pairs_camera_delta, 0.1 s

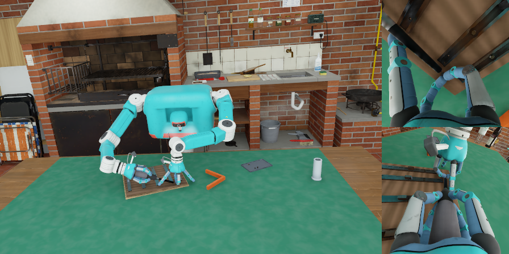R -213 250 1484, 95 29 13, -14 74 -66, 22, tips 0 -17 123, 16 0 123, 0 19 122, -19 0 123. L -72 291 1504, -2 95 31, -26 -31 91, 0, tips 0 5 111, 91 0 113, 0 -6 111, -89 0 115. Base. Camera 1543, -7 -94 -33

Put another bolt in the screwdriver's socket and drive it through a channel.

R: position x=+4 y=+2 z=+1 grip=-15 thumb thumb_x=+1 thumb_y=+22 thumb_z=-13 index index_x=-31 index_y=-3 index_z=-22 middle middle_x=+6 middle_y=-28 middle_z=-18 ring ring_x=+27 ring_y=-3 ring_z=-16 | L: position x=+0 y=+1 z=+0 thumb thumb_x=+0 thumb_y=-3 thumb_z=-2 index index_x=-1 index_y=+0 index_z=+0 middle middle_x=+0 middle_y=+3 middle_z=-2 ring ring_x=-2 ring_y=+0 ring_z=-2 | base forward=+0 left=+0 turn_left=+0.0
